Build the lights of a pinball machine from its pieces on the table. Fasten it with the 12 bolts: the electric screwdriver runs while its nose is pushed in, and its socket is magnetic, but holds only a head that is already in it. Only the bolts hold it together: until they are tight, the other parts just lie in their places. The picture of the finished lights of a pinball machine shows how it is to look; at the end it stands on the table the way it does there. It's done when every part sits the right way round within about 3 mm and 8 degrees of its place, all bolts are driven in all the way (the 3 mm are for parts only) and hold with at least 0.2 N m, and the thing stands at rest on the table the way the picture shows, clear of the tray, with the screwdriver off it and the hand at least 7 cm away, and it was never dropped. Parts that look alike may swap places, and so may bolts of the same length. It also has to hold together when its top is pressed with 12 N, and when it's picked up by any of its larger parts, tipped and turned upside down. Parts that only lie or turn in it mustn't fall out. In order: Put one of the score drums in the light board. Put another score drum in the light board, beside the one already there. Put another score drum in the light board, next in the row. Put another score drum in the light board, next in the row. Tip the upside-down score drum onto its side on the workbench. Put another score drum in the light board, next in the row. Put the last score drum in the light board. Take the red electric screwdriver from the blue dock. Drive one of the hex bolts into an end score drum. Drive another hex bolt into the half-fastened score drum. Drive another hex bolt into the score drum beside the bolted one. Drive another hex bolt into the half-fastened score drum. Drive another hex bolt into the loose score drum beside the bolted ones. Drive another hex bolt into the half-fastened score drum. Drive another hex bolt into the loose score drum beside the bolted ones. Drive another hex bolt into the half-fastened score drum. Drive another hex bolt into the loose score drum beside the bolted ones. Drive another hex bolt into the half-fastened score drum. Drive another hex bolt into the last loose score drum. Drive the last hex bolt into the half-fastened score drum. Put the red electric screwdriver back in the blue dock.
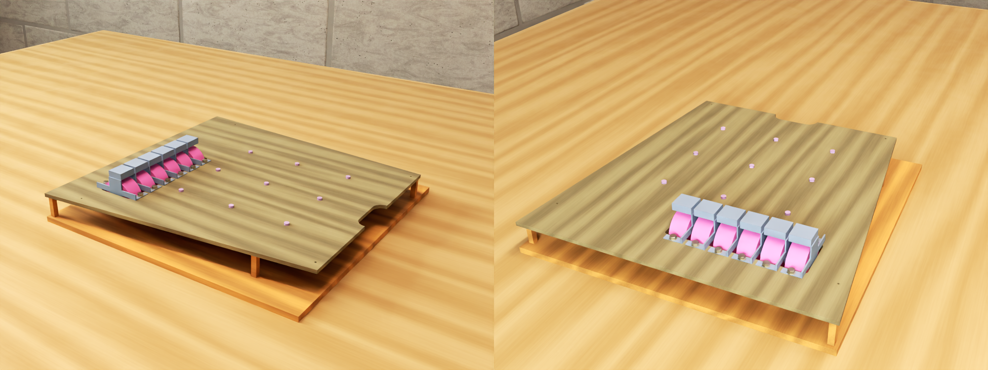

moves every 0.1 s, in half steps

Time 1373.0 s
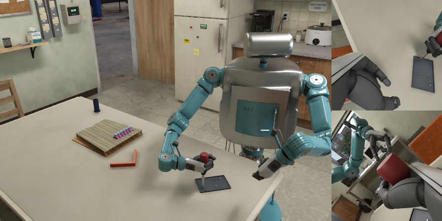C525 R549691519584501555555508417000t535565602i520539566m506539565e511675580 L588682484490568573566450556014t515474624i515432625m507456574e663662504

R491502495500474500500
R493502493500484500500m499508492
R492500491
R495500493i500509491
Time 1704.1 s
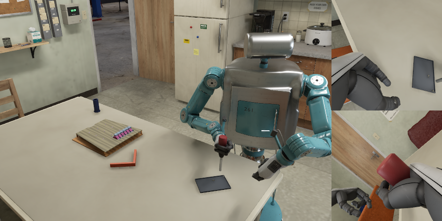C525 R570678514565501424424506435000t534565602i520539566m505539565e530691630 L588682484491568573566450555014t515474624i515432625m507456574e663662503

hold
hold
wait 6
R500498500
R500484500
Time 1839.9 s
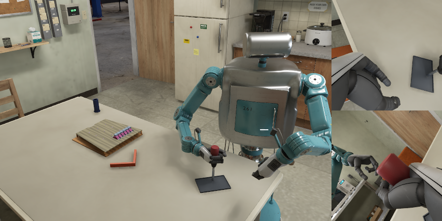C525 R566690522599498484484505401000t534565602i520540566m506539565e520688626 L588682486490568573566450556014t515474624i515432625m507456574e662662506

hold
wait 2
R500500502500498500500
R506500509500486500500
R511500514500472500500m500508492
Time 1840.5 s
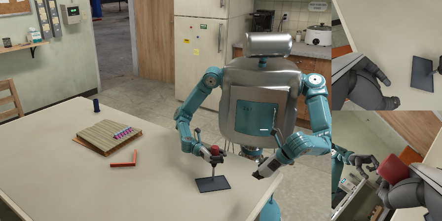C525 R567690523599498488488505401000t534565602i520540566m506539565e519688625 L588682486490568573566450556014t515474624i515432625m507456574e662662506

R513500518500464500500
R514500520500462502500
R512500520500462502500
R512500520500462500500
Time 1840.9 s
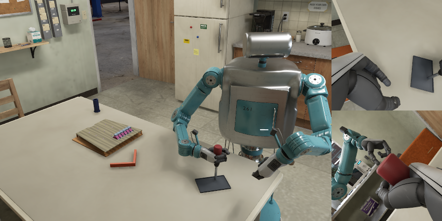C525 R569690528599499515515505401000t534565602i520540566m506539565e516687617 L588682486490568573566450556014t515474624i515432625m507456574e662662506

R510500521500462500500
R509500519500464500500
R507500519502464500500m499508492
R507500519502462500500
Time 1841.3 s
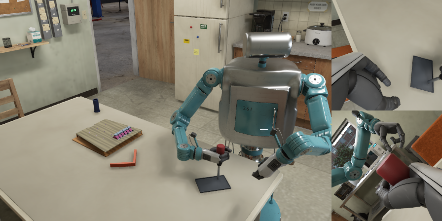C525 R571690533591498541541505409000t534565602i520540566m505539565e514686607 L588682486490568573566450556014t515474624i515432625m507456574e662662506

R507500517500462500500
R507500517500464500500
R507500515500472500500
R504500513500482500500
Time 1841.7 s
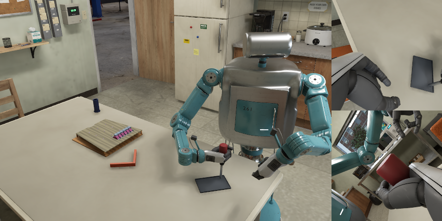C525 R572690538578498562562506422000t534565602i520540566m505539565e515685598 L588682486490568573566450556014t515474624i515432625m507456574e662662506

R506500511
R508500509m501508492
hold
R502500502
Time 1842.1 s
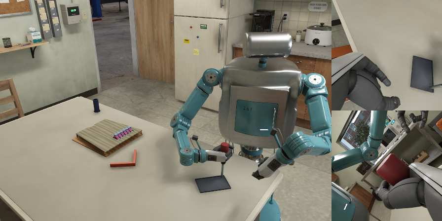C525 R573690540576498565565506424000t534565602i520540566m506539565e515685598 L588682486490568573566450556014t515474624i515432625m507456574e662662506

hold
hold
hold
hold
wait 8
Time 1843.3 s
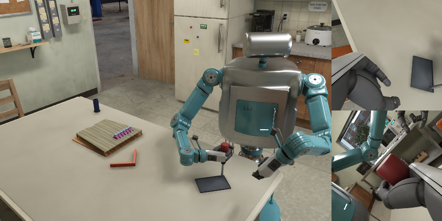C525 R573690540576498565565506424000t534565602i520540566m506539565e515685598 L588682486490568573566450556014t515474624i515432625m507456574e662662506

Rm500508492
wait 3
Ri501508491
hold
hold
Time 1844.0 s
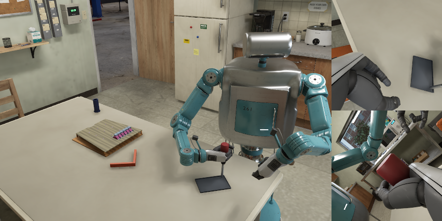C525 R573690540576498565565506424000t534565602i520539565m506539565e515685598 L588682486490568573566450556014t515474624i515432625m507456574e662662506

hold
hold
Ri501509492
hold
hold
hold
hold
hold
hold
hold
Rm499508493
hold
hold
hold
hold
Rm501508492
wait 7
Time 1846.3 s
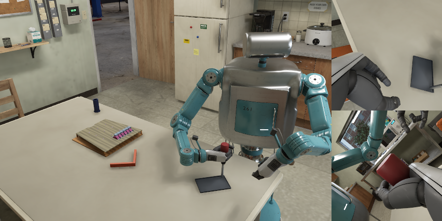C525 R573690540576498565565506424000t534565602i520539565m506539565e515685598 L588682486490568573566450556014t515474624i515432625m507456574e662662506

hold
hold
hold
hold
hold
hold
Ri501509493
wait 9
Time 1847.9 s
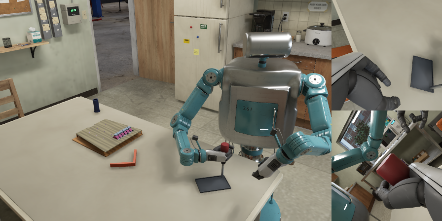C525 R573690540576498565565506424000t534565602i520540566m506539565e515685598 L588682486490568573566450556014t515474624i515432625m507456574e662662506

R500500502i502509492
R503500506
R505500507
R505500507
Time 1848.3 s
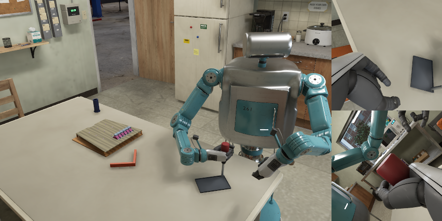C525 R574690541576498565565506424000t534565602i521540566m506539565e515686599 L588682486490568573566450556014t515474624i515432625m507456574e662662506

R505500507
hold
Ri501509492
R500500498m499508492
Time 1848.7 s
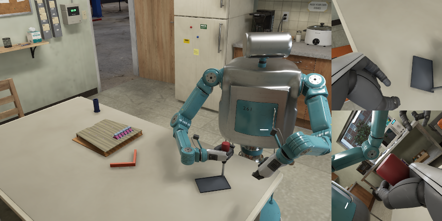C525 R574690541576499565565505424000t534565602i521540566m506539565e515686600 L588682486490568573566450556014t515474624i515432625m507456574e663662506

R497500496
hold
R498498498
R498496498
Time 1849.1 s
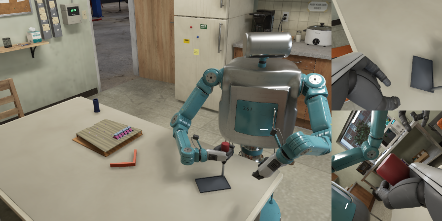C525 R574690541576498565565506424000t534565602i520540566m505539565e515686599 L588682486490568573566450556014t515474624i515432625m507456574e662662506

R498494498i501509492m500508492
R498488490506504499500
R499484480514510498500
R499486468522516496500m501508492
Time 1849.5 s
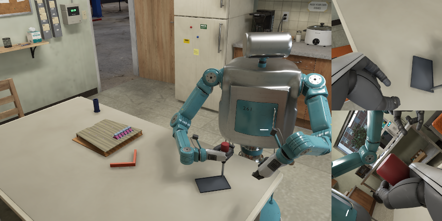C525 R574688538579492561561510422000t534565602i520540566m505539565e515685599 L588682486490568573566450556014t515474624i515432625m507456574e662662506

R499490460526520496500
R496494454530522495500
R492498455530522497500e494496499
R490502455530522497500
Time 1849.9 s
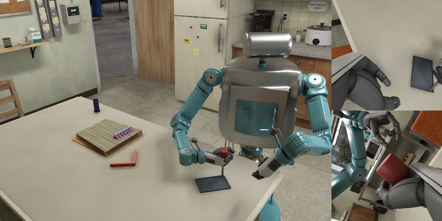C525 R573686528587477545549526417000t534565602i520540566m506539565e515685598 L588682486490568573566450556014t515474624i515432625m507456574e663662506

R488504455530522497500
R489506457530524495500
R489506461530524497500
R487508462530522497500
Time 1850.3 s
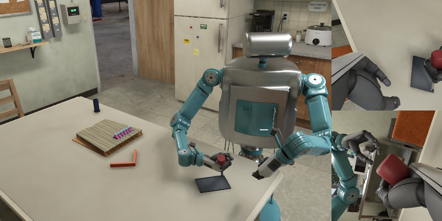C525 R570687518591466523537544418000t534565602i520540566m506539565e515685599 L588682486490568573566450556014t515474624i515432625m507456574e662662506

R483510460530522497500
R481514461530522497500
R480518465530522497500
R480520467530522497500m500508492
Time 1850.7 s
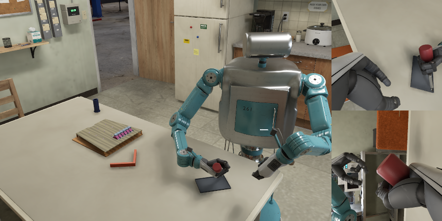C525 R566691509592460500526560425000t534565602i520540566m506539565e514685600 L588682486490568573566450556014t515474624i515432625m507456574e662662506

R478522467530522497500
R477524469532524497500
R475526472532524497500
R475526474530522497500e482486503
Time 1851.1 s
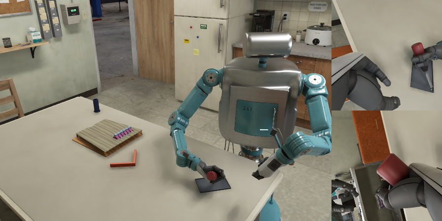C525 R560696501588459476517576437000t534565602i520540566m506539565e512684601 L588682486490568573566450556014t515474624i515432625m507456574e662662506

R478526475528520497500
R481522483524518498500
R489516494516512499500m499508492
R498510498508506501500
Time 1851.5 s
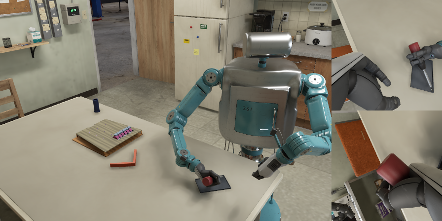C525 R557701498584462461513584447000t534565602i520540566m505539565e509682601 L588682486490568573566450556014t515474624i515432625m507456574e663662506

R502506500
hold
hold
hold
Rm501508492
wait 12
R500500502502500500500
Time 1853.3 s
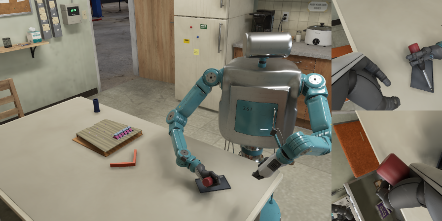C525 R557701498584463460512584447000t534565602i520540566m506539565e510682601 L588682486490568573566450556014t515474624i515432625m507456574e663662506

hold
R500498500
Ri500508491
hold
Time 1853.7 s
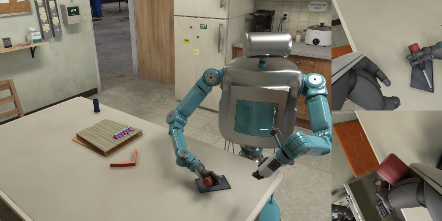C525 R557701498583462460513584448000t534565602i520540565m506539565e509682602 L588682486490568573566450556014t515474624i515432625m507456574e663662506

R500500500m499507492
hold
Ri501509492
hold
Ri502509492
Rm501508492
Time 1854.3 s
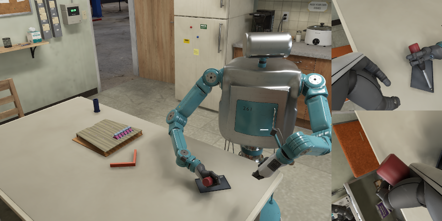C525 R557701498583462460513584448000t534565602i520539565m505539565e509682602 L588682486490568573566450556014t515474624i515432625m507456574e663662506

hold
hold
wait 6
Ri501509493
hold
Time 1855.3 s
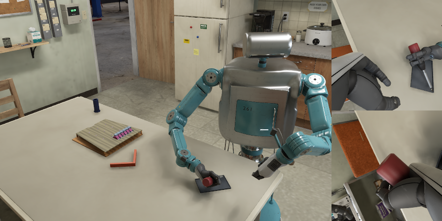C525 R557701498583462460513584448000t534565602i520540565m506539565e509682602 L588682486490568573566450556014t515474624i515432625m507456574e663662506

hold
hold
hold
hold
hold
hold
hold
hold
hold
Ri501509492
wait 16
R498500500i502509492
R492502503500506502500
R489506506500512502500
R489506506500512500500
